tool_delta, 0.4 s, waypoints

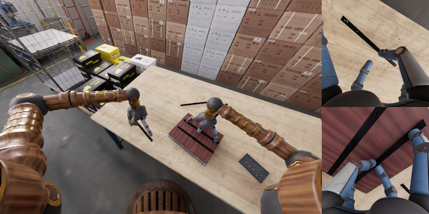R 293 764 416, 0 100 -1, 68 1 73, 2, tips 0 -11 178, 116 0 177, 0 11 178, -116 0 177. L -160 739 469, 0 100 0, -77 0 -64, 28, tips 0 24 179, 145 0 158, 0 -24 179, -146 0 157. Base. Head 0 50. Camera 829, 0 77 64, 100 0 0

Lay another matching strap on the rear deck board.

R500500500500500500507t500495500i501500499m500505500r500500500 L500500500500500500501t500500500i500500500m500500500r500500500 B500500500 E499501
